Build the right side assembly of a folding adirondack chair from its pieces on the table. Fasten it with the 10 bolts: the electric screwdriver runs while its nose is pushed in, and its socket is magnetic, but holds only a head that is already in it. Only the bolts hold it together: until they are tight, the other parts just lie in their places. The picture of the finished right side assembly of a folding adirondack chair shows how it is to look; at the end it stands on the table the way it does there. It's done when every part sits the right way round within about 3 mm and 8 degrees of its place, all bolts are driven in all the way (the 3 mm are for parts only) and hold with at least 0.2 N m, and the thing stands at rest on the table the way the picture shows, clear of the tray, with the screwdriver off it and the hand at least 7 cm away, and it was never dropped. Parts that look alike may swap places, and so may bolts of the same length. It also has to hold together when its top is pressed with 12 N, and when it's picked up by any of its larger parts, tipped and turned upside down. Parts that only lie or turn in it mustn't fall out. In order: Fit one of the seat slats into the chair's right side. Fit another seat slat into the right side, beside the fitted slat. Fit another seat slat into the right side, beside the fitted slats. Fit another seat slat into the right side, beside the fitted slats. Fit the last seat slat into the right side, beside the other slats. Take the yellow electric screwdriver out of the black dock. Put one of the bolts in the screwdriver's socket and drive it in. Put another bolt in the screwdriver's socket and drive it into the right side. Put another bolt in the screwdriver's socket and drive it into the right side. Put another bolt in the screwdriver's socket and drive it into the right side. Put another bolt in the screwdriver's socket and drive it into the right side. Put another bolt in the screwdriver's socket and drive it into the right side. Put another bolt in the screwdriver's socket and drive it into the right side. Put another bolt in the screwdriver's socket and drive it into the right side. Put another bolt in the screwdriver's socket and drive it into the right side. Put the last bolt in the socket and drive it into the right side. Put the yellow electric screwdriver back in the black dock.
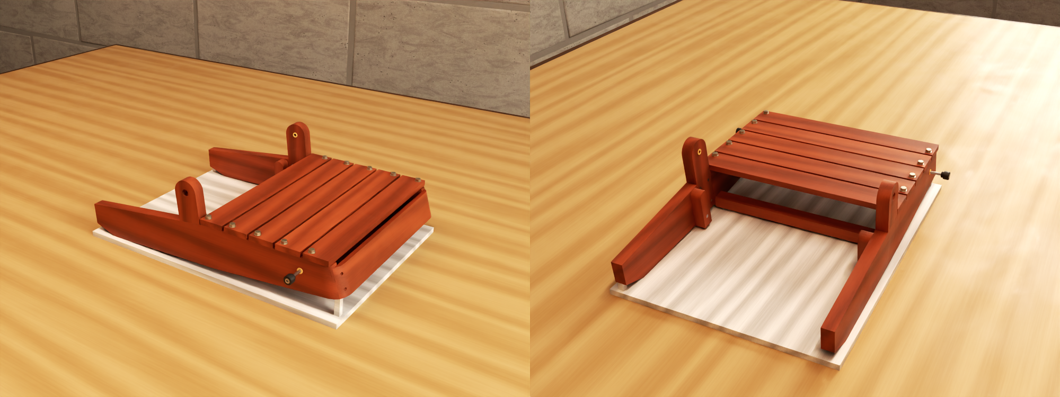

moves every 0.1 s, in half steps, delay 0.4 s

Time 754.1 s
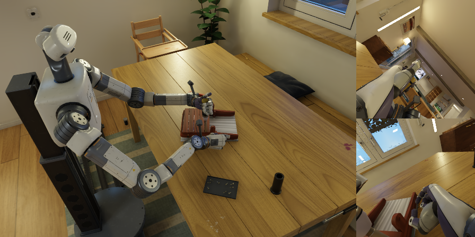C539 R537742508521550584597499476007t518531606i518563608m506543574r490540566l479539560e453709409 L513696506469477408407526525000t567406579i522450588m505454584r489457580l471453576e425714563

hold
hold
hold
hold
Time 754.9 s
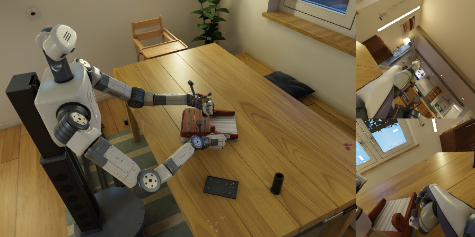C539 R537742508521550584597499476007t518531606i518563608m506543574r490540566l479539560e453709409 L513696506469477408407526525000t567406579i522450588m505454584r489457580l471453576e425714563

hold
hold
hold
hold
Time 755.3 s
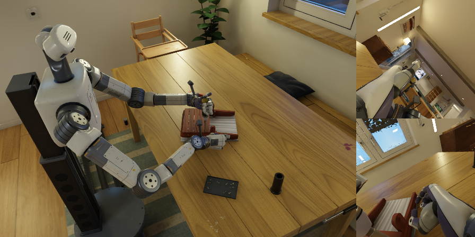C539 R537742508521550584597499476007t518531606i518563608m506543574r490540566l479539560e453709409 L513696506469477408407526525000t567406579i522450588m505454584r489457580l471453576e425714563

hold
hold
hold
hold
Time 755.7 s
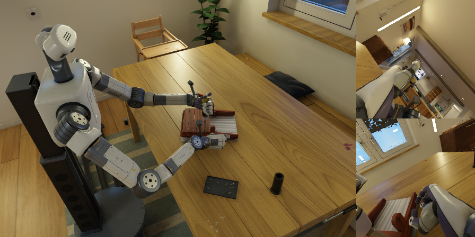C539 R537742508521550584597499476007t518531606i518563608m506543574r490540566l479539560e453709409 L513696506469477408407526525000t567406579i522450588m505454584r489457580l471453576e425714563

hold
hold
hold
hold
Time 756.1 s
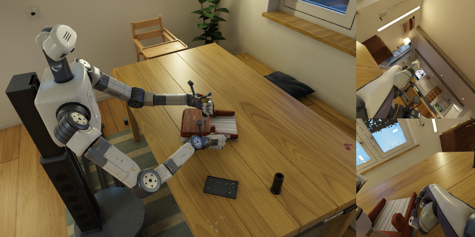C539 R537742508521550584597499476007t518531606i518563608m506543574r490540566l479539560e453709409 L513696506469477408407526525000t567406579i522450588m505454584r489457580l471453576e425714563

hold
hold
hold
hold
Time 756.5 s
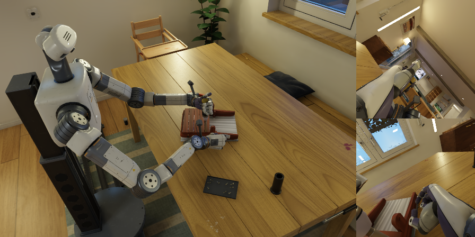C539 R537742508521550584597499476007t518531606i518563608m506543574r490540566l479539560e453709409 L513696506469477408407526525000t567406579i522450588m505454584r489457580l471453576e425714563

hold
hold
hold
hold
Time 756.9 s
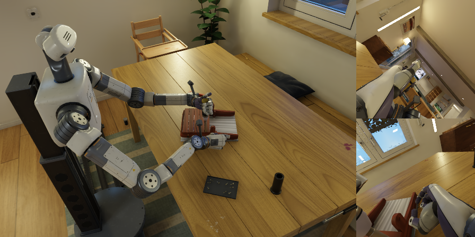C539 R537742508521550584597499476007t518531606i518563608m506543574r490540566l479539560e453709409 L513696506469477408407526525000t567406579i522450588m505454584r489457580l471453576e425714563

hold
hold
hold
hold
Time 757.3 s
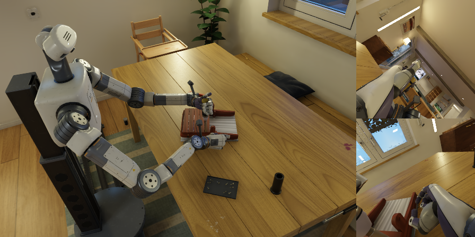C539 R537742508521550584597499476007t518531606i518563608m506543574r490540566l479539560e453709409 L513696506469477408407526525000t567406579i522450588m505454584r489457580l471453576e425714563

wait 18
R500500502
R500496500 L502504500
R500492500 L502498500
R501488494498502502500e509486490 L500490500
R500486490496504503500t499490500i499509500 L500482500
R500486478495510505500t499491500i499510500 L498470500
R499488468491516510500t499492500 L498458498r500500496
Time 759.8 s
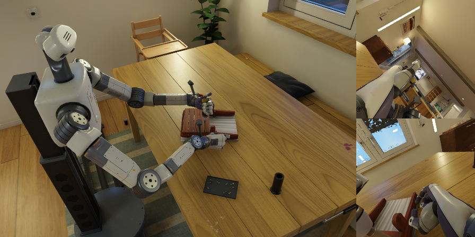C539 R537742508521550584597499476007t518531606i518563608m506543574r490540566l479539560e453709409 L513696506469477408407526525000t567406579i522450588m505454584r489457580l471453576e425714563

R500494451488522514500 L495454497l500501499
R501500443487528516500e503484479 L493454493
R500506437485530517500 L485456486500502500500e497498517
R501504435485532517500 L474454478500506500500
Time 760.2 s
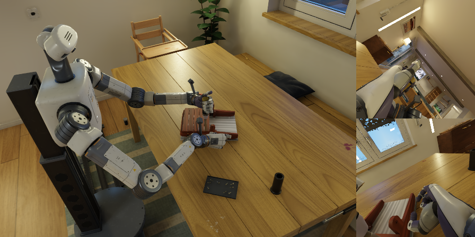C539 R537740505524553582596501471019t517523606i517571608m506543574r490540566l479539560e454707406 L514693507469476408406524525000t567405579i522450588m505454583r489458579l471453576e425714563

R500502431483532519500 L462450466502508500500l500501498
R499502431483532519500 L448448456502510498500
R499502431483530519500e507484493 L438444446502512498500
R499506433485532519500 L431444441502514500500
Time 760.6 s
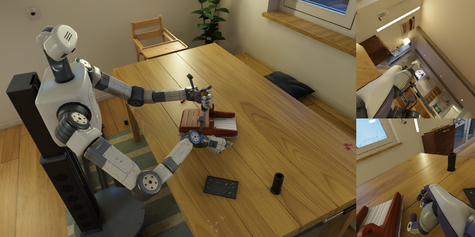C539 R538741493532563571588508453021t516522607i517573608m506543574r490540566l479539560e455704402 L512684505468476408406524526000t567405579i522450588m505454583r489458579l471454576e424713566

R503506435483532519500 L429446439502516500500
R502510439483532519500 L427452441502516500500e496500511
R501506437483532519500 L429450441502516500500
R499506435483532519500e513486506 L432452445502514500500
